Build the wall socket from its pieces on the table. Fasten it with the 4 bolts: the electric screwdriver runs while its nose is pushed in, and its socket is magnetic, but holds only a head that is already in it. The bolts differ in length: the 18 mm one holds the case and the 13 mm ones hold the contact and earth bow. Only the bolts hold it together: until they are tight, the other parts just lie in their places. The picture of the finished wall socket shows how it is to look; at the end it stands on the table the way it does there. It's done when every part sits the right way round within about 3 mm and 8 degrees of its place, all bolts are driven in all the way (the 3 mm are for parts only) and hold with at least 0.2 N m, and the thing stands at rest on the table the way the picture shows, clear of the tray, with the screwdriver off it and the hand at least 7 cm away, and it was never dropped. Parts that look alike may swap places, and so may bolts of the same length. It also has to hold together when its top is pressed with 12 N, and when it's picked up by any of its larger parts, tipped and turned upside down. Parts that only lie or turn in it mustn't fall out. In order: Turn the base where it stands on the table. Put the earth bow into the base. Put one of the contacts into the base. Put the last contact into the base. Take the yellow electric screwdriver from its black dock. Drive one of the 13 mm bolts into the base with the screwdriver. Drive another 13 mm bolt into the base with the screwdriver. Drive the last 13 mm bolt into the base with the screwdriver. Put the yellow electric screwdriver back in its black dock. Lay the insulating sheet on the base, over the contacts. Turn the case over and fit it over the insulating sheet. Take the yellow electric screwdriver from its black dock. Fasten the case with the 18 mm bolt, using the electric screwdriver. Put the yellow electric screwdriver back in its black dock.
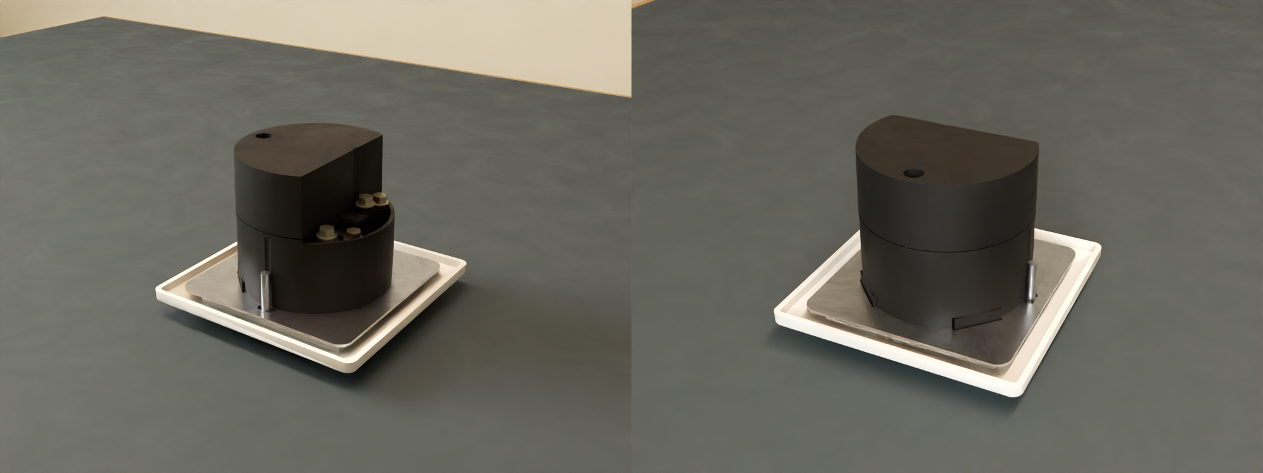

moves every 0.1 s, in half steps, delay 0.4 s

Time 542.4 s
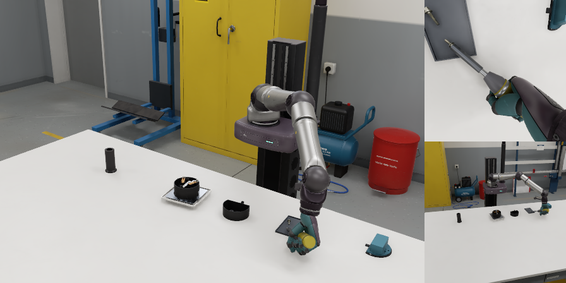C523 R560713549429564470568573496000t537565603i520534573m505533572r491528569l479528568e578629645

R499498513
R499498510
R499498510
R499498510
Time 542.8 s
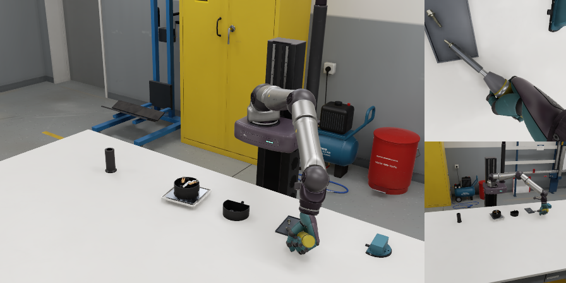C523 R560714550429564470568573496000t537565603i520534573m505533572r491528569l479528568e579627645

Rt497510493
hold
hold
hold
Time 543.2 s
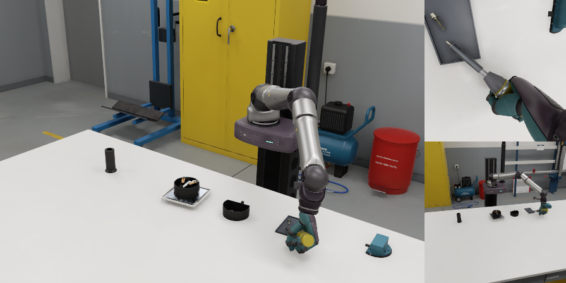C523 R560714551429564470568573496000t537564603i520534573m505533572r491528569l479528568e579626646

Ri502508482l498513478
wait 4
R500496503
R500494503
R501490501
R500486500
R501482496
R503478491
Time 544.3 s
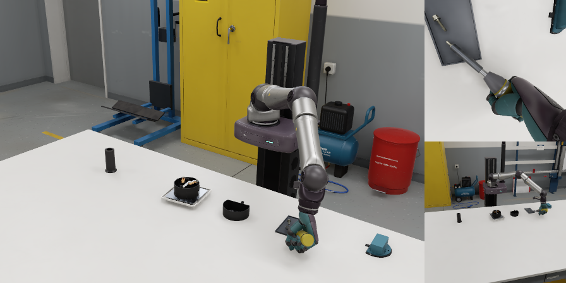C523 R559714552429564471568573496000t536565602i520534573m505533572r491528569l479528568e579625646

R503478489
R502478486t497509495
R501482490
R500486492
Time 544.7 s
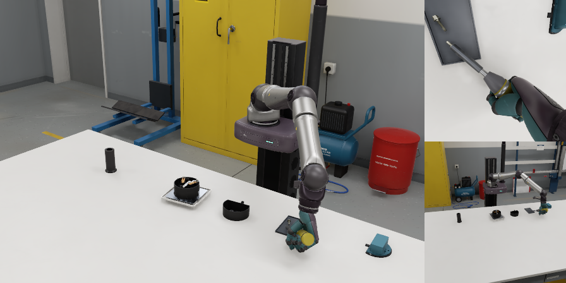C523 R560713552429564470568573496000t536565602i520535573m505533572r491528569l479528568e579625646

R500490497
hold
Rm501512483
hold
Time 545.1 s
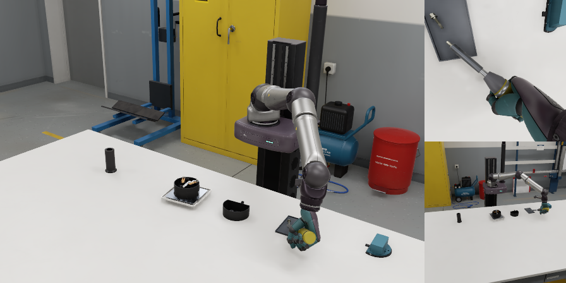C523 R560710549429564470568573496000t536565602i520535573m505533572r491528569l479528568e578626645

hold
hold
Rt498510494
Rm500512483
hold
Rt497510493
Rm499512483
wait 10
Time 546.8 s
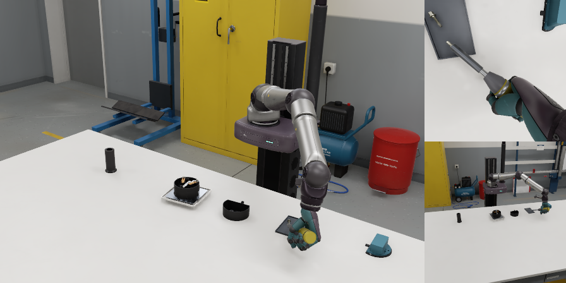C523 R560709548429564470568573496000t537565602i520535573m505533572r491528569l479528568e578627645

hold
Rl499513478
hold
Rm500512483
hold
hold
hold
hold
Rl498513479
hold
hold
hold
hold
hold
Rt497509495
hold
hold
hold
Ri501508481
hold
hold
Rt497510494
hold
hold
Rt497510493i502508481
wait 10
Rt498509494
hold
hold
hold
hold
hold
hold
Ri503508482
Rl498513478
hold
Rr498514482
hold
hold
hold
Rm501512483
Ri502508481
R497490503
R490484502500500500500r499514483
R472476501496502502500
R449470498493506502500m500511483
R419468495489510506500
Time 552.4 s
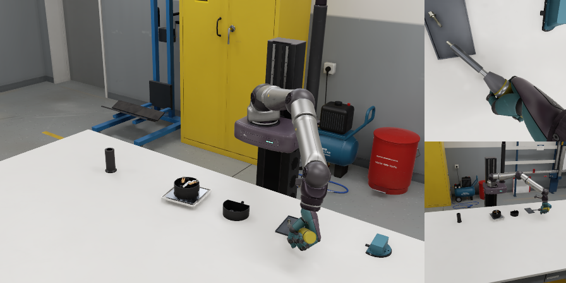C523 R560709548429564470568573496000t537565602i520534573m506533572r491528568l480528568e578627645

R394470495486512506500l498513479
R375472494483514509500m499512483
R366474499483514509500r498514483
R361474503482514510500
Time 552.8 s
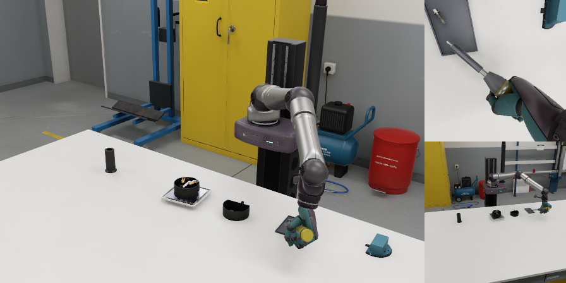C523 R558707548428563470567574494000t537565602i520534573m506533572r492528568l480528568e577625646

R359474506480514509500
R360474513480514509500i501508482
R362472517482512510500
R362470526480512512500
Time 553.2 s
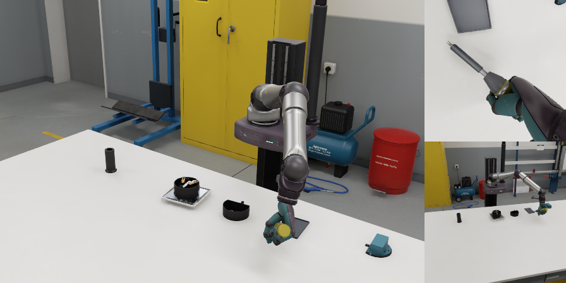C523 R538702546423556470563576482000t537565602i520534573m505533572r492528568l480528568e572621646

R363472530480510512500
R365472537480508512500e462476508
R367474541482508510500
R367470547482506510500
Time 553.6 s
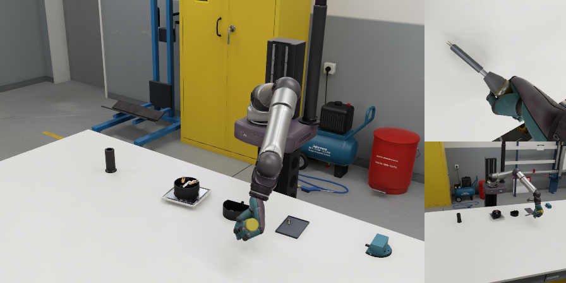C523 R515699547418549471556577469000t537565602i519534573m505533572r491528568l479528568e565617646

R367468553480506509500
R370466558480504509500
R377466565480502509500i502508482
R383464573480500509500
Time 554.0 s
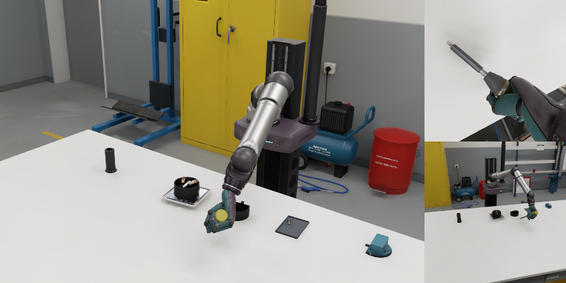C523 R493694552413539470549577458000t536565602i519534573m505533572r491528568l479528568e559612648

R389464582479498508500t497509495
R393462592478494506500
R402460600476492505500
R416456608475488503500m500512483
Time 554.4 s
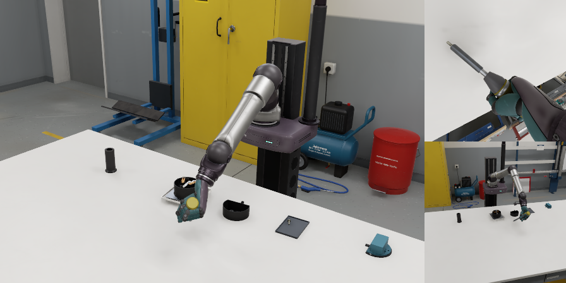C523 R471689560410531469543574449000t536565602i519534573m505533572r491528568l479528568e548606652

R432452615473486502500r498515484
R453450621472480498500e358456672
R473446627469476495500e383464681
R502446629467472491500
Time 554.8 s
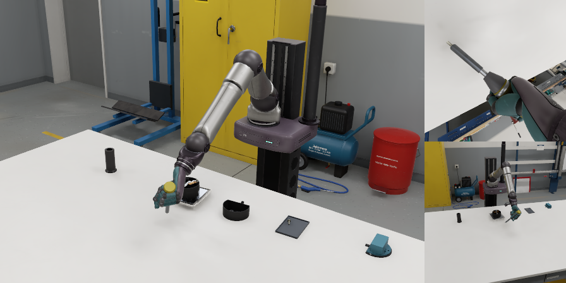C523 R455685572409524465541570441000t536565603i519534573m505533572r491528568l479528568e530596663

R527448628467470488500t497509494e431478686
R552448625468468484500
R569450619470468482500
R585454611471468478500
